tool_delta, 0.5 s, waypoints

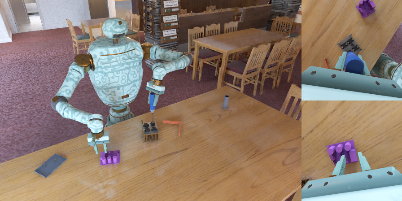R -298 853 860, 0 100 0, -99 0 -14, 38. L -4 688 1106, -22 94 -27, -77 0 64, 32. Base. Camera 930, -1 52 85, 100 2 0

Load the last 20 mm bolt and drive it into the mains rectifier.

R500500500 L500501501500500500468
